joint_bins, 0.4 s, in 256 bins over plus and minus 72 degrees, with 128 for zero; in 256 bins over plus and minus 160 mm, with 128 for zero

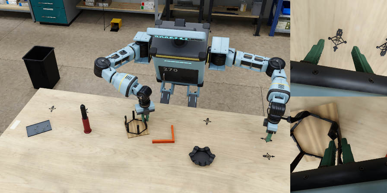R joints 125 37 -107 114 87 -75 47, 454 -150 817, 0 0 -100, -49 87 0, 15. L joints 104 86 -86 92 -92 77 -89, 425 578 800, 0 -1 -100, 100 -9 0, 63. Torso joints 359. Base. Camera 1745 185 2098, -75 -19 -64, -23 97 -3

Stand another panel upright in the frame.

130 129 130 129 131 125 127 34 126 128 127 127 128 125 126 145 128 128 128 128
